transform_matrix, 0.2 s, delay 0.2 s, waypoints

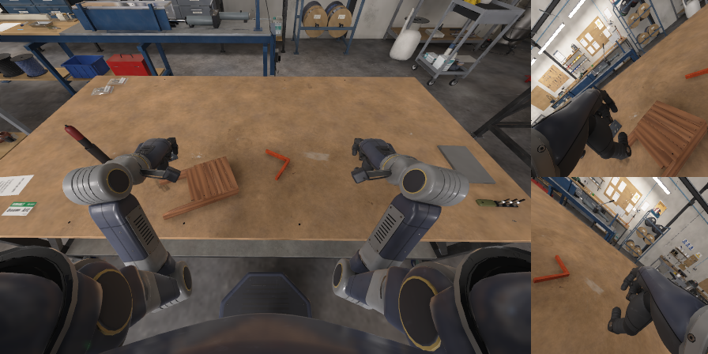R 446 -269 254, 34 1 -94, 94 1 34, 22, tips 17 21 107, 17 73 108, 6 44 74, -10 40 66, -21 39 60. L 448 271 254, 34 0 -94, -94 0 -34, 26, tips 16 -18 107, 16 -75 108, 6 -43 74, -10 -40 66, -21 -40 59. Base. Head 0 55. Camera 104 0 668, 57 0 -82, 0 -100 0
right matrix: -0.008 0.939 0.344 0.446 1.000 0.005 0.009 -0.269 0.007 0.344 -0.939 0.254; gripper: 0.022; thumb: 0.017 0.021 0.107; index: 0.017 0.073 0.108; middle: 0.006 0.044 0.074; ring: -0.010 0.040 0.066; little: -0.021 0.039 0.060
left matrix: 0.002 -0.940 0.341 0.448 -1.000 0.000 0.004 0.271 -0.003 -0.341 -0.940 0.254; gripper: 0.026; thumb: 0.016 -0.018 0.107; index: 0.016 -0.075 0.108; middle: 0.006 -0.043 0.074; ring: -0.010 -0.040 0.066; little: -0.021 -0.040 0.059
base: 0.000 0.000 0.000
head: -0.001 0.958

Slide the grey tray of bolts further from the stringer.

right matrix: -0.010 0.939 0.343 0.447 1.000 0.006 0.011 -0.268 0.009 0.343 -0.939 0.254; ring: -0.010 0.041 0.065; little: -0.022 0.039 0.059
left matrix: 0.001 -0.940 0.340 0.449 -1.000 0.001 0.004 0.272 -0.004 -0.340 -0.940 0.253; thumb: 0.016 -0.019 0.107; ring: -0.010 -0.040 0.065; little: -0.022 -0.039 0.059
base: 0.020 0.096 0.001
head: -0.007 0.961
